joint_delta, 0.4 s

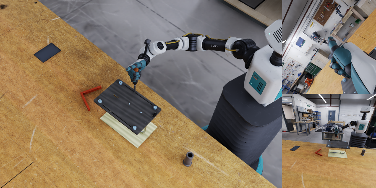R joints 26 57 99 117 -34 42, 584 -322 364, 28 96 8, 96 -29 5, 0, tips 55 100 78, 22 32 65, 5 28 62, -11 29 65, -28 37 70. Torso joints 287. Base. Camera 1193 520 1703, -35 -47 -81, -84 54 5

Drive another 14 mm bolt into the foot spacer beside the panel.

R499494498497498499500t500500500i500503497m500505496r500503496l500500498 B500500500
